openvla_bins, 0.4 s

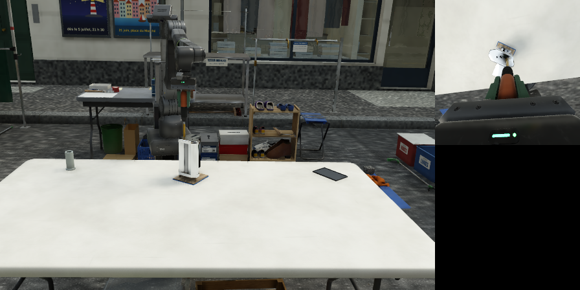R -155 -189 1827, -2 95 32, -100 -3 3, 29. Base. Camera 1518, 2 -95 -31

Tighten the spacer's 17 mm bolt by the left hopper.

122 121 116 128 128 129 0 128 128 128
